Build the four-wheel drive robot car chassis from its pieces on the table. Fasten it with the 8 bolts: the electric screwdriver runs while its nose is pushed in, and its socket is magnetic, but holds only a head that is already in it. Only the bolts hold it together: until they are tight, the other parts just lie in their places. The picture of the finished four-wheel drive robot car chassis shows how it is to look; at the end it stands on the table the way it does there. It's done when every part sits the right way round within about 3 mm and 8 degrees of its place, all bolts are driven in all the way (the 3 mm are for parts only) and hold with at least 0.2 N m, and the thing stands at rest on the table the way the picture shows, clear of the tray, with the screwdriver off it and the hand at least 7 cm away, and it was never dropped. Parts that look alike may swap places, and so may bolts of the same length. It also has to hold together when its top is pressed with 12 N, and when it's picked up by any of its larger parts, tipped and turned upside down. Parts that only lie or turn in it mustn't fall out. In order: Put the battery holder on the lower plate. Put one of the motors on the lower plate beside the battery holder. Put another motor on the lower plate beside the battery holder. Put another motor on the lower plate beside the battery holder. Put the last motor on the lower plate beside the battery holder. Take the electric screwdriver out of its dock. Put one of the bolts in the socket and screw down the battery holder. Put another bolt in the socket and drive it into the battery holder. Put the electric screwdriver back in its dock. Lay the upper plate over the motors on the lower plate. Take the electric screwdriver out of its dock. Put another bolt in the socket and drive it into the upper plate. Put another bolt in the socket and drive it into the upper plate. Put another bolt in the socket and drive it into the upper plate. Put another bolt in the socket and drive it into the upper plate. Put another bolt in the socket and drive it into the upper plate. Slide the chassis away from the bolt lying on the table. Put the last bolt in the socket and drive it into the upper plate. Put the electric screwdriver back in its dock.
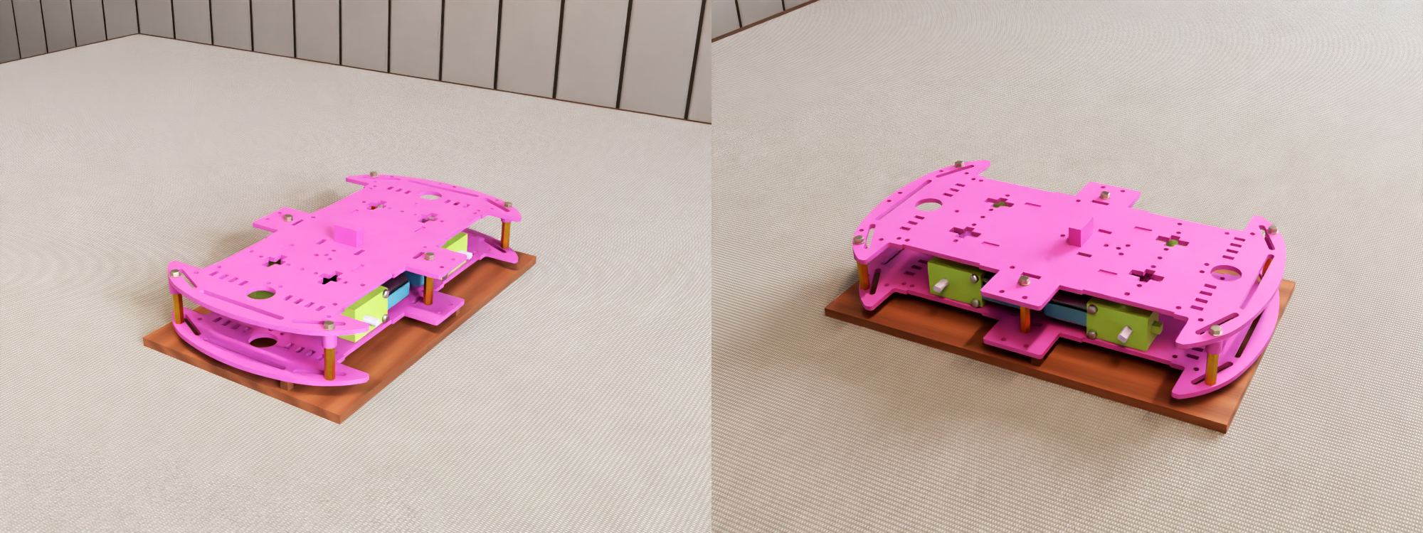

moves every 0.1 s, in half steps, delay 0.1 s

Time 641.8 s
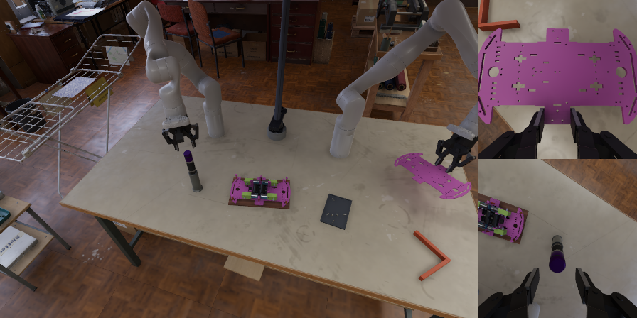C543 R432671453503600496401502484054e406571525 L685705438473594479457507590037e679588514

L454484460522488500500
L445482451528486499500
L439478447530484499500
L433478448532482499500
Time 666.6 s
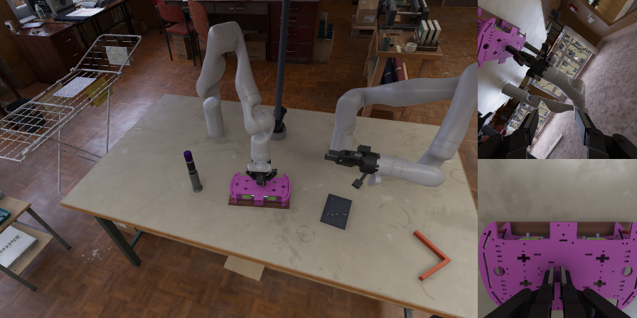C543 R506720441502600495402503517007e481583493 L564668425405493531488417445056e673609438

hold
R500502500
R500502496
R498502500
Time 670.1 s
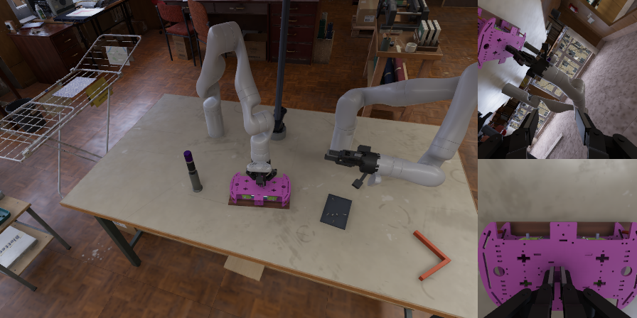C543 R505720441502600495402503517007e480583492 L564668425405493531488417445056e673610438

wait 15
R502502498
R502500498
R504500502
hold
R502500498
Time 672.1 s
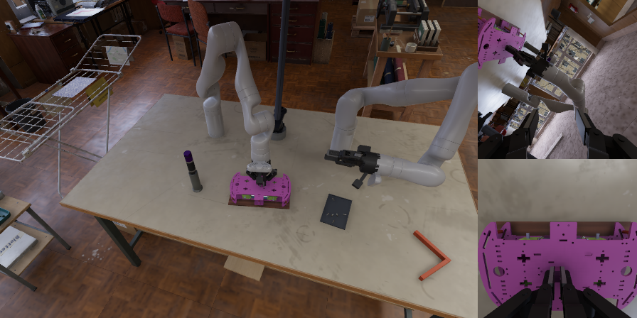C543 R506720442502600495402503518007e481583492 L564668425405493531488417445056e673610438

R500500496
R498500500
R498500502
R496500498
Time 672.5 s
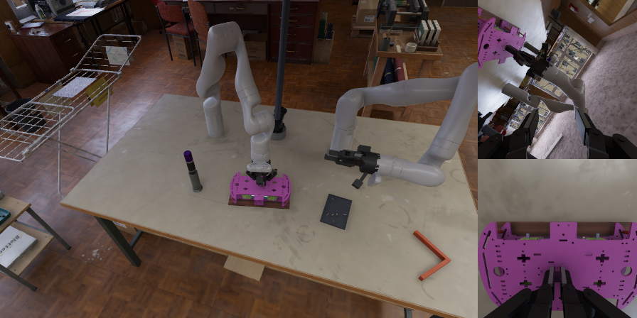C543 R506720442502600495402503517007e481583492 L564668425405493531488417445056e673610438

hold
R498500500
R500500502
R500502498
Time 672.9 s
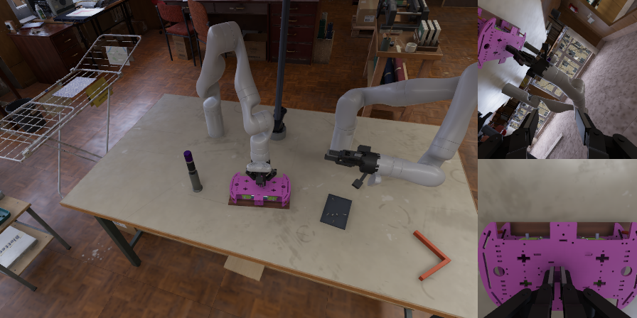C543 R505720441503600495402503517007e480583492 L564668425405493531488417445056e673610438

R502502496
R502502500
R504502502
R504502498
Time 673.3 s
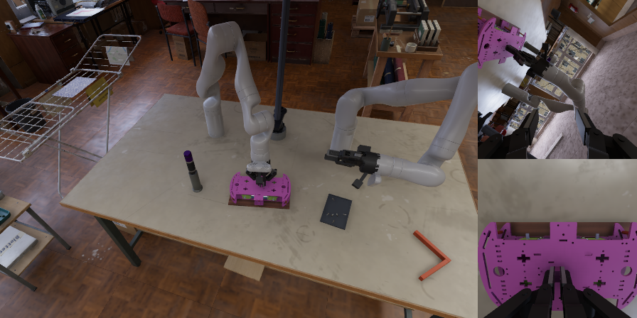C543 R505720441502600495402503518007e480583492 L564668425405493531488417445056e673610438

hold
R500502500
R500502502
R498502500
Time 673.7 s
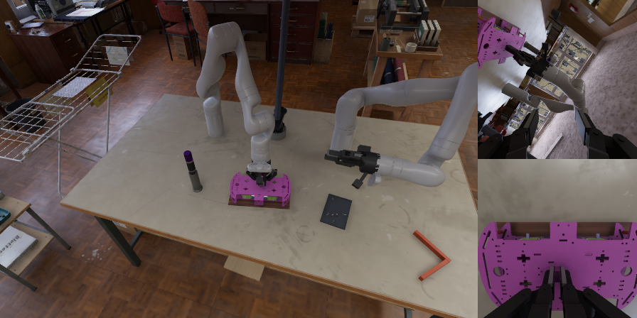C543 R506720441502600495402503517007e481583492 L564668425405493531488417445056e673610438

R498502498
R498502502
R498502504
R498502500
R498502496
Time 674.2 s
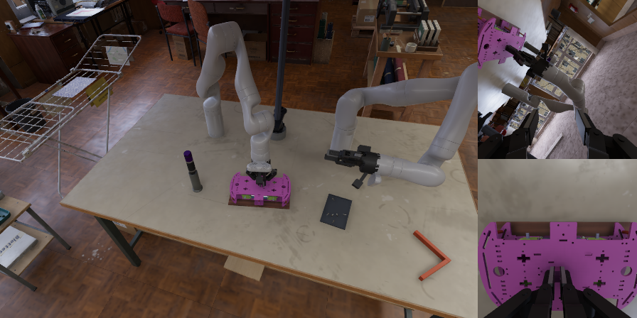C543 R505720442502600495402503517007e480583493 L564668425405493531488417445056e673610438

R500502500
R500502504
R502502502
R502504500
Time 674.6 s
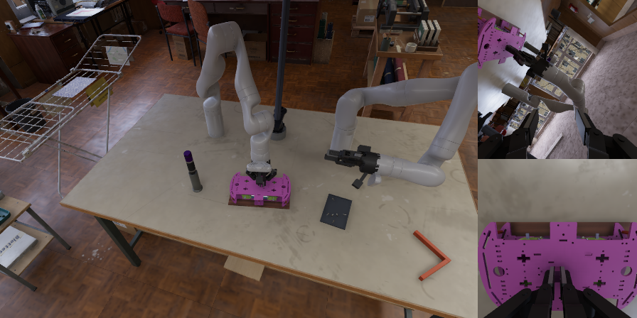C543 R505720442502600495402503518007e480583493 L564668425405493531488417445056e673610438

hold
R500504498
hold
hold
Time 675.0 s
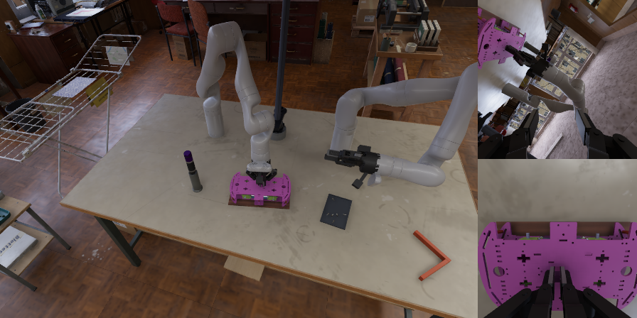C543 R506720442502600495402503517007e481583493 L564668425405493531488417445056e673610438

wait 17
R500504500
hold
R502502498
hold
hold
hold
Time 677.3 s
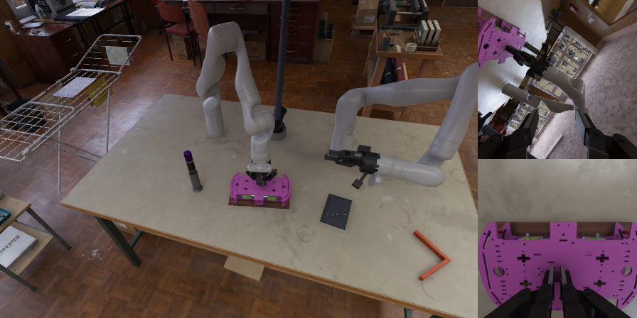C543 R506720441502600496402503517007e481583492 L564668425405493531488417445056e673610438

R502502502
R500502504
R500502500
R498502496
R496500496
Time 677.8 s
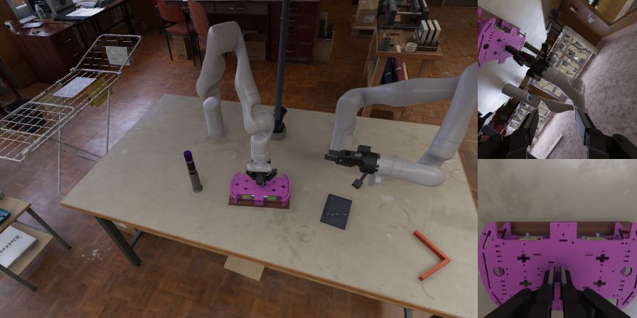C543 R506720442502600495402503517007e481583493 L564668425405493531488417445056e673610438

hold
R496498502
R498498502
R498498498
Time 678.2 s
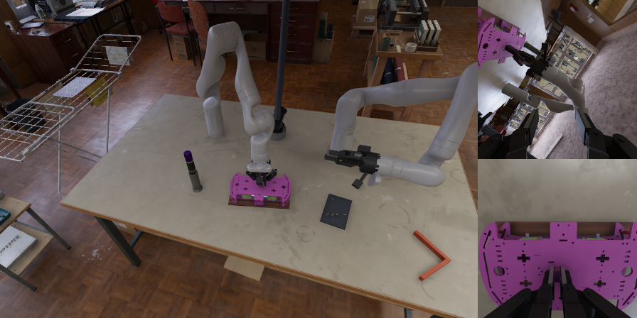C543 R505720442502600495402503517007e481583492 L564668425405493531488417445056e673610438

R502500496
R502500496
R504498498
R504498502
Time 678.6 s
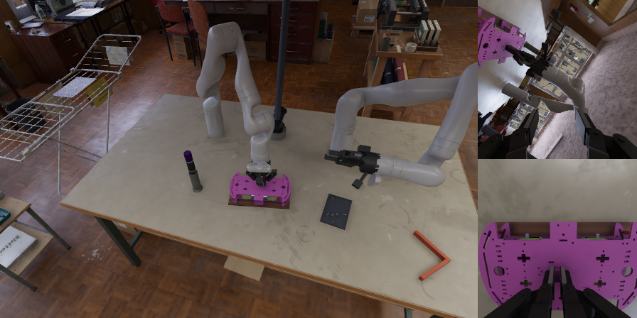C543 R505720441502600495402503518007e481583492 L564668425405493531488417445056e673610438

R502498504
R500500500
R498500496
hold
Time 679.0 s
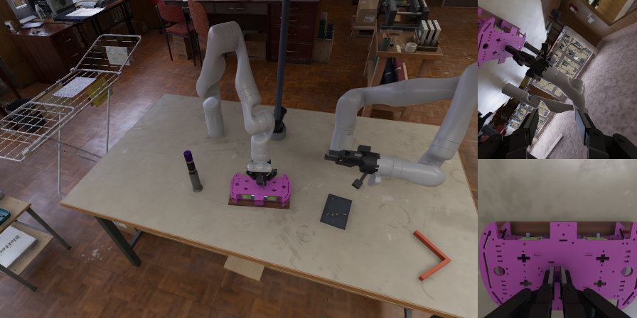C543 R506720442502600495402503517007e481583493 L564668425405493531488417445056e673610438

R498500498
R496500502
R496500504
R498500500
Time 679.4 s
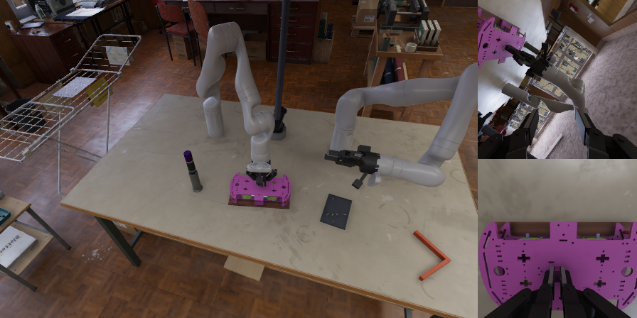C543 R505720442502600495402503517007e481583492 L564668425405493531488417445056e673610438

R500500498
R500500496
R502500498
hold
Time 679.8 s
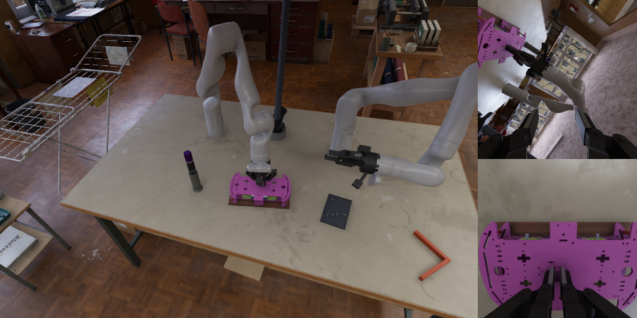C543 R505720441502600495402503517007e480583492 L564668425405493531488417445056e673610438

R502500500
R500500500
hold
hold
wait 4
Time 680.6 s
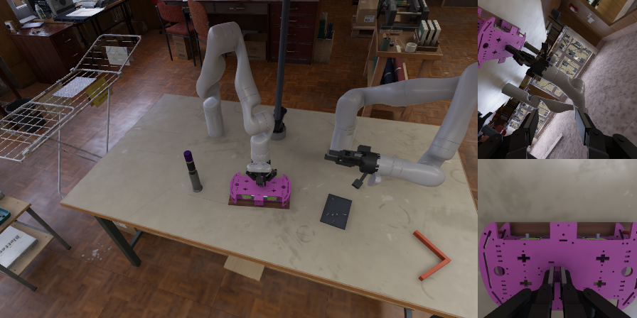C543 R505720441502600495402503517007e481583492 L564668425405493531488417445056e673610438

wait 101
R500502500500500500515 L500502500500502498503
R500502500500500500511 L500506500498508496500
L502510500495518492495
L506516501493526487500
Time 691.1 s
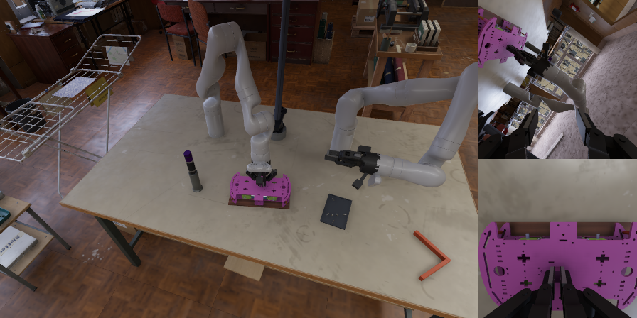C543 R505720441502600495402503517008e481583492 L564669425406495533486417446060e672609437

R500494500 L506518501491532485490
R500482500 L506520501491534485500
R502464500500500500505 L504520502490536483497
R500448500 L506520503488534483500
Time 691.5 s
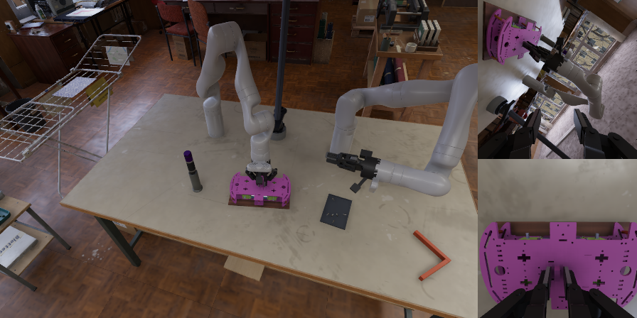C543 R505719441502600495402503517018e480582493 L566672425415506552467417456049e663608430

R496434500500498500505 L504518504489536485497
R488426501500494500500 L506520501489536485500
R476422504502488500504 L506520501487536487497
R464414505502482500500 L508522501485534487500
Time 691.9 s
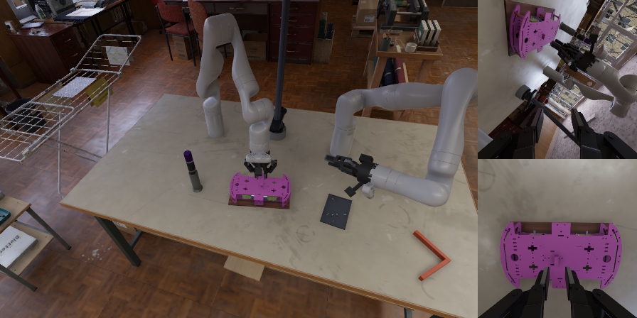C543 R504706442502600495401503516024e477577499 L567677426431520570449419473043e651607423

R453408508500476502504 L506522503485536487497
R449408509500474502500 L506520503483536490500
R447410509500472500504 L508520501483538490497
R441414509502468500500 L508522499481538492500e448500481
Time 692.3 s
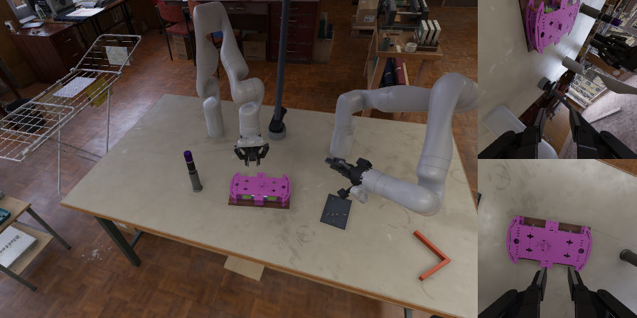C543 R496687443503600495400503500032e467569508 L569681426452533581438422496037e640606417

R435420512502466500506 L506522499481538492497
R427430511502462500500e442482529 L508524499481536494500
R423442511502458502507e432486524 L506522501479536494497
R419462513502456502500e434490520 L508520499480534496500
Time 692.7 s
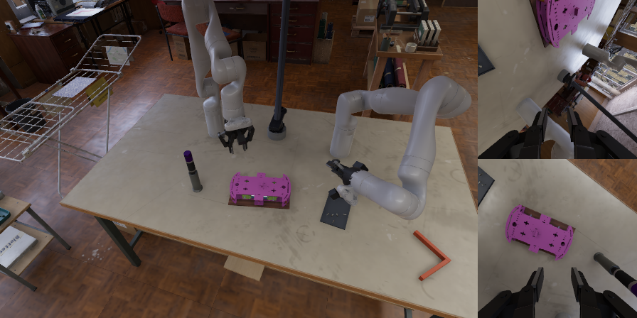C543 R482670445504600496403503475042e457564517 L570685426477546586436426523031e629606413

R421478513502456500504e440494520 L506516499482534498496
R419494515502458500500e442496519 L508518499484532497500
R421504515500458500500e444498519 L506518501482532500500
R419512515500456500500e443500517 L508518499482532500497
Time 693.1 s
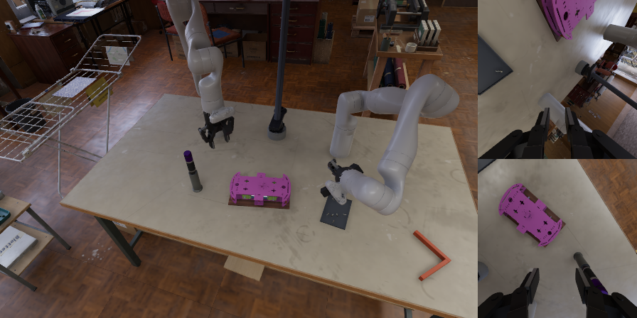C543 R465664448505600498416503445055e444563521 L571689426498558582443432547024e621604413

R417514516500456500500e441502515 L508518497482532502500
R417514514500456500500e439506514 L508520495480534504496
R415508514502456502500e433510514 L508520497478536504500
R413502514502454502500e427512517 L506522499476540506497
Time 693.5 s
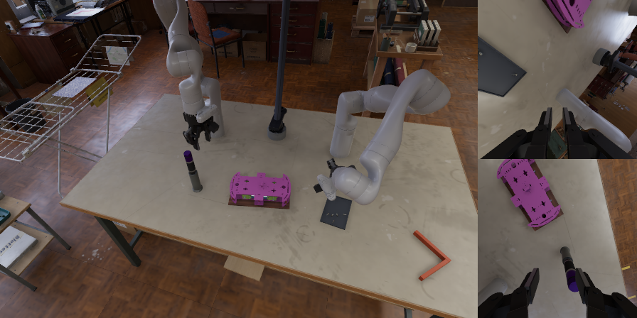C543 R449667451505600499438503421055e431563525 L573693425515568572458439567017e615601415

R429514513500462500500 L508524499477544508500
R451534509500474500500e458512504 L508524497477546510500
R476540504500486500500 L510526495477548514500
R490532501 L508528495477548516500
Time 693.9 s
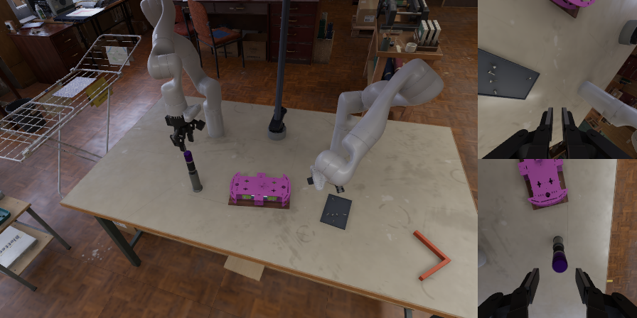C543 R434670453505600501462502407055e419565528 L574698425531579553485450585013e611595419

R498516500 L508528495478550520500
L508526495478552522503e527466534
L510526495480554526500
R500500500 L508524497482556528500
